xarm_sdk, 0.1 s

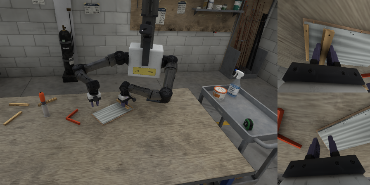R 446 -370 97, 1 -1 -100, -52 85 -1, 28. L 354 -143 52, 0 0 -100, 73 -68 0, 21. Base. Camera 1576 2 969, -84 -2 -54, -7 100 6
right.set_servo_cartesian([446.2, -370.3, 96.6, -179.5, 0.1, -148.3])
right.set_gripper_position(251)
left.set_servo_cartesian([353.5, -143.3, 52.4, 179.9, -0.1, 46.9])
left.set_gripper_position(192)
base.move(0.0, 0.0, 0.0)

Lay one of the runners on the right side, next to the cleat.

right.set_servo_cartesian([445.9, -369.8, 96.3, -179.6, 0.2, -148.3])
left.set_servo_cartesian([354.3, -144.5, 40.4, 179.7, -0.1, 46.8])
left.set_gripper_position(2)
base.move(0.0, -0.1, 0.0)
